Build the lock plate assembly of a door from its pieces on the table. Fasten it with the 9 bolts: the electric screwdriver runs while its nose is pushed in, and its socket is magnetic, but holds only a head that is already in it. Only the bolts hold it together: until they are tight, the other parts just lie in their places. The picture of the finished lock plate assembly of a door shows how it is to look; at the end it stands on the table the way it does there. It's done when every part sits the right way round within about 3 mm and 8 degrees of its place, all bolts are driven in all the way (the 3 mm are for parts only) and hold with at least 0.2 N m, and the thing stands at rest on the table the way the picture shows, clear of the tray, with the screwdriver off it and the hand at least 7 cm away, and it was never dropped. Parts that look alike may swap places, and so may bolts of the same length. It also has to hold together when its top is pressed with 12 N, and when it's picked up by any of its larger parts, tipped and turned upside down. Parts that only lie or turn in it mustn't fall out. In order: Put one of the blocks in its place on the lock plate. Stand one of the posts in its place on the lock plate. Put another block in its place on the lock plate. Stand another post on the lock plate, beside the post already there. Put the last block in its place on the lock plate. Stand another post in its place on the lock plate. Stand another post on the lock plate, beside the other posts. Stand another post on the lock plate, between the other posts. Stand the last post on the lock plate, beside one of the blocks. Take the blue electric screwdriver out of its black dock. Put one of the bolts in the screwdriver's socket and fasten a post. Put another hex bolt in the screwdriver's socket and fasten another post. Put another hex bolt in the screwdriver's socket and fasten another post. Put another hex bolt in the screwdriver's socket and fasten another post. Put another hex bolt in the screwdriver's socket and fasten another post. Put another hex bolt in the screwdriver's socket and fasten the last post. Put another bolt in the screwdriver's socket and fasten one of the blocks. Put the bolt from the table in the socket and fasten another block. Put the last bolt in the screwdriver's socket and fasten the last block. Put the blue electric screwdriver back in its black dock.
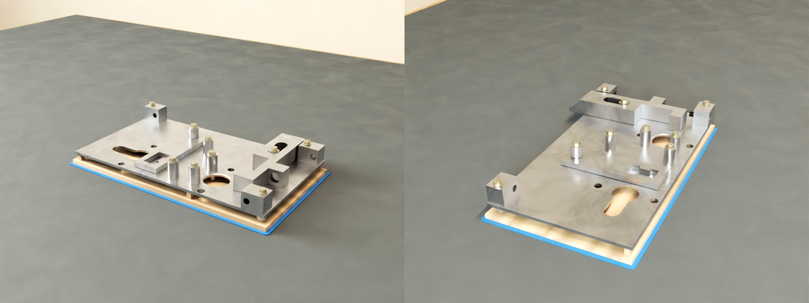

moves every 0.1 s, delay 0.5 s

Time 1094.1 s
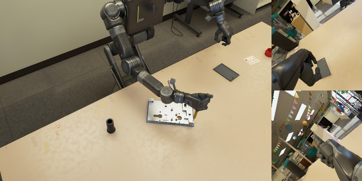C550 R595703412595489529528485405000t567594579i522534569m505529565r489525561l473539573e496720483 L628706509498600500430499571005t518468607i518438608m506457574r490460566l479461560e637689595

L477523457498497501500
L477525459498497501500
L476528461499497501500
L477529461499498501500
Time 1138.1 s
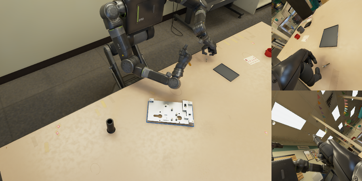C550 R568699501479463590580441494000t567594579i522533569m505528564r489525560l473539573e494733499 L631756547499600500402499521005t517467606i518438608m506457574r490460566l479461560e621709630

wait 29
L499499500499501500500
L499499499499505500500
L499498499500511500500
L499498498500515500500
L500498497500518499500
L499499497500519500500
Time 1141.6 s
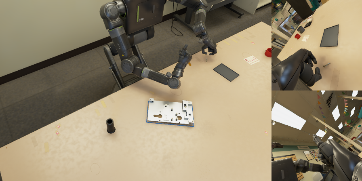C550 R568699501479463590580441494000t567594579i522533569m505528564r489525560l473539573e494733499 L631756547499600500402499522005t517467606i518438608m506457574r490460566l479461560e621708630

L499499497500519500500
L499499497500519500500
L499499498499519500500
L499498498499519500500
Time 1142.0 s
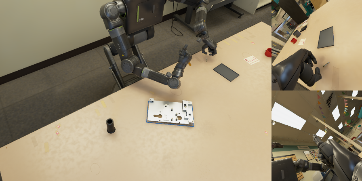C550 R568699501479463590580441494000t567594579i522533569m505528564r489525560l473539573e494733499 L631756546500600500409500541005t517467606i518438608m506457574r490460566l479461560e623701634

L499498498500519500500
L499499497500519500500
L499499497500519500500
L499499498500519500500
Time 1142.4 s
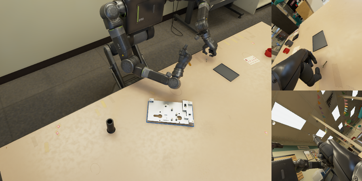C550 R568699501479463590580441494000t567594579i522533569m505528564r489525560l473539573e494733499 L631756545499600500424499565005t517467606i518438608m506457574r490460566l479461560e626691638

L499499498500519500500
L498499498499519501500
L499499498499519501500
L499499498500519500500
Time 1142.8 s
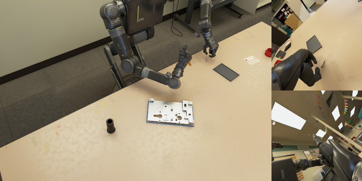C550 R568699501479463590580441494000t567594579i522533569m505528564r489525560l473539573e494733499 L631756544500600500442499581005t517467606i518438608m506457574r490460566l479461560e627684639

L499499498500519500500
L498499498500519500500
L499499498500519500500
L498499498500519500500
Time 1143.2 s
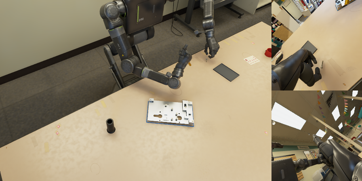C550 R568699501479463590580441494000t567594579i522533569m505528564r489525560l473539573e494733499 L631756544499600500467499594005t517467606i518438608m506457574r490460566l479461560e628678639

L499499498500519500500
L498499499500519499500
L498500498500519500500
L498499498500520500500
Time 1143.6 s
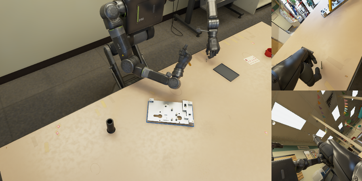C550 R568699501479463590580441494000t567594579i522533569m505528564r489525560l473539573e494733499 L631756543499600501497499600005t517467606i518438608m506457574r490460566l479461560e629677638

L498499498499520500500
L498499499499519500500
L498500499500519500500
L499499498500520500500
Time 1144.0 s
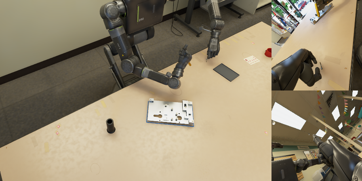C550 R568699501479463590580441494000t567594579i522533569m505528564r489525560l473539573e494733499 L631756542500600501524499597005t517467606i518438608m506457574r490460566l479461560e629681636

L499499498500519500500
L499499499500519500500
L498500499501519499500
L498500499501519499500
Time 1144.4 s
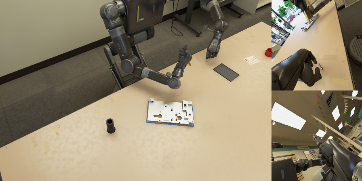C550 R568699501479463590580441494000t567594579i522533569m505528564r489525560l473539573e494733499 L631756542499600500551500586005t517467606i518438608m506457574r490460566l479461560e629688633

L498500499500519500500
L498500500500519500500
L498499499500519500500
L499499499500519500500
